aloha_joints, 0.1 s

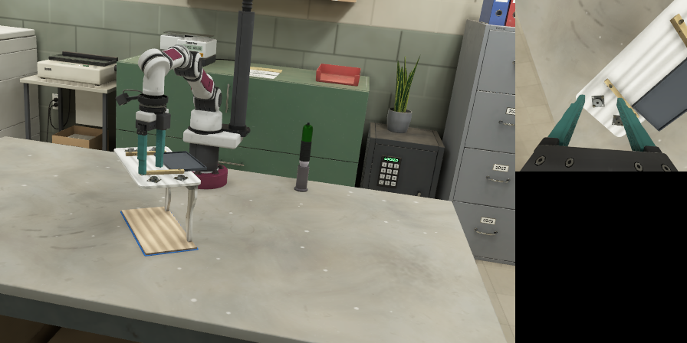R joints -1 55 34 -35 110 -111, 545 15 224, 0 0 -100, -97 23 0, 60. Camera 1778 473 669, -94 -15 -32, -19 98 9
[-0.026, 0.968, 0.598, -0.611, 1.912, -1.929, 0.75]

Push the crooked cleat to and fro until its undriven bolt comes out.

[-0.030, 0.880, 0.765, -0.563, 1.812, -1.521, 0.75]
